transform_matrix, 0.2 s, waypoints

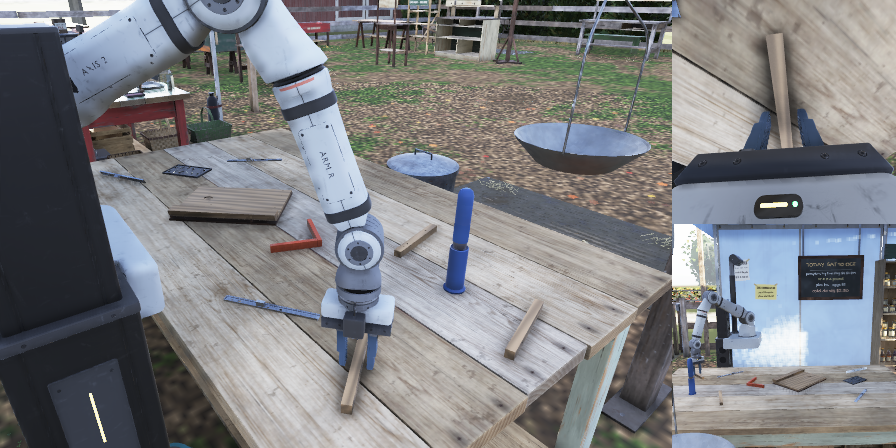R -279 -381 29, 0 1 -100, -75 -66 0, 36. Base. Camera -754 9 578, 73 -53 -44, -59 -81 0
matrix: 0.659 -0.752 -0.002 -0.279 -0.752 -0.659 0.005 -0.381 -0.006 -0.002 -1.000 0.029; gripper: 0.036
base: 0.000 0.000 0.000

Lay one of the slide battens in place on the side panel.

matrix: 0.659 -0.752 -0.003 -0.279 -0.752 -0.659 0.005 -0.382 -0.006 -0.001 -1.000 0.027
